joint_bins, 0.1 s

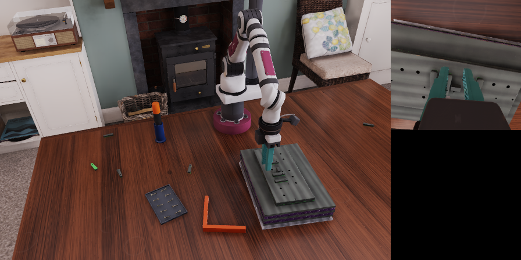R joints 5 33 94 -16 61 70, 431 -38 895, 1 0 -100, -100 4 -1, 21. Camera 1127 -416 1604, -79 17 -59, 25 97 -5

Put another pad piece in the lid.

137 123 134 129 129 101 68
